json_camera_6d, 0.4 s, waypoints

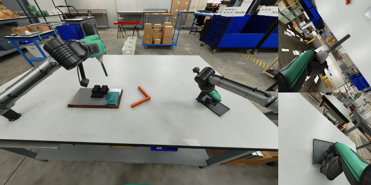R 386 62 558, -4 73 69, 100 4 2, 4, tips 18 33 106, 18 61 108, 6 44 74, -10 40 66, -21 39 59. L -221 -207 443, -55 -42 72, -83 35 -43, 0, tips 15 -62 116, 21 -47 118, 4 -29 113, -9 -36 73, -23 -36 70. Base. Head 2 29. Camera 433, -1 -73 -69
{"right": {"position": [0.386, 0.062, 0.558], "rotation": [0.015, -0.685, 0.728, 0.999, 0.042, 0.019], "gripper": 0.004, "thumb": [0.018, 0.033, 0.106], "index": [0.018, 0.061, 0.108], "middle": [0.006, 0.044, 0.074], "ring": [-0.010, 0.040, 0.066], "little": [-0.021, 0.039, 0.059]}, "left": {"position": [-0.221, -0.207, 0.443], "rotation": [0.065, 0.837, 0.543, -0.832, 0.346, -0.433], "gripper": 0.000, "thumb": [0.015, -0.062, 0.116], "index": [0.021, -0.047, 0.118], "middle": [0.004, -0.029, 0.113], "ring": [-0.009, -0.036, 0.073], "little": [-0.023, -0.036, 0.070]}, "base": [0.000, 0.000, 0.000], "head": [0.027, 0.505]}

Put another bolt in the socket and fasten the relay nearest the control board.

{"right": {"position": [0.386, 0.062, 0.559], "rotation": [0.015, -0.686, 0.728, 0.999, 0.043, 0.020], "gripper": 0.004, "thumb": [0.018, 0.033, 0.106], "index": [0.018, 0.061, 0.108], "middle": [0.006, 0.044, 0.074], "ring": [-0.010, 0.040, 0.065], "little": [-0.021, 0.039, 0.059]}, "left": {"position": [-0.059, -0.175, 0.407], "rotation": [0.245, 0.792, 0.559, -0.739, 0.525, -0.422], "gripper": 0.001, "thumb": [0.027, -0.075, 0.107], "index": [0.019, -0.036, 0.112], "middle": [0.003, -0.028, 0.112], "ring": [-0.009, -0.039, 0.065], "little": [-0.021, -0.039, 0.059]}, "base": [0.000, 0.000, 0.000], "head": [0.027, 0.505]}
